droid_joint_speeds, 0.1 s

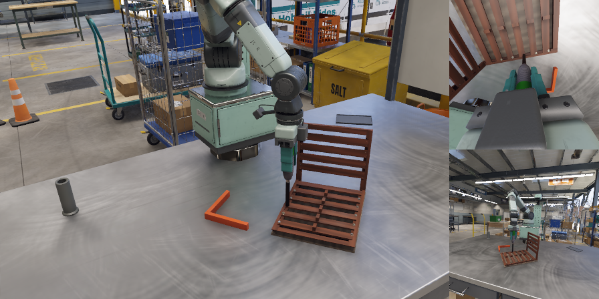R joints 38 45 41 115 -48 37 -3, 433 -74 157, 1 1 -100, 62 -78 0, 29. Camera 1164 -625 656, -80 40 -44, 47 88 -6

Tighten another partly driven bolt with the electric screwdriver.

[0.02, -0.01, 0.01, 0.00, 0.01, 0.01, -0.02, 1.00]
